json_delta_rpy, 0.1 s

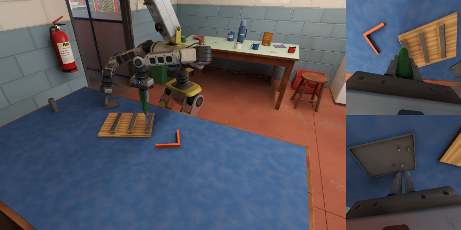R 455 -258 43, 23 -7 -97, 31 95 1, 10. L 439 194 232, 0 1 -100, 17 -99 -1, 28. Base. Camera 977 959 734, -59 -60 -55, -71 70 -1

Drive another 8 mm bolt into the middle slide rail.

{"right": {"position": {"x": 0.0, "y": 0.0, "z": -4.0}, "rotation": {"roll": 0.0, "pitch": 0.0, "yaw": 1.0}}, "left": {"position": {"x": -0.1, "y": 0.0, "z": -3.0}, "rotation": {"roll": -0.1, "pitch": -0.4, "yaw": 0.0}, "grip": 0.00}}
